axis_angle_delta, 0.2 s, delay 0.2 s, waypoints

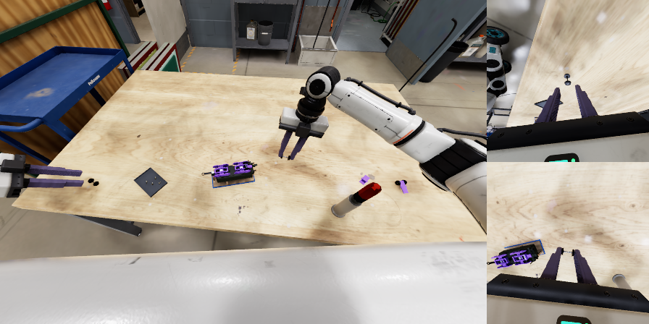R 486 -172 112, -7 12 -99, -25 -96 -10, 32. L 438 580 69, 33 -52 -79, 85 53 1, 38. Base. Head -2 56. Camera 141 -3 582, 56 -2 -83, -4 -100 0

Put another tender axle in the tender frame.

right position: -0.3 5.1 3.5; rotation: 0.22 0.60 -0.77 14.7; gripper: 3.0
left position: 0.0 0.0 0.0; gripper: 3.8
base: 0.0 0.0 0.0
head: 0.2 -0.2
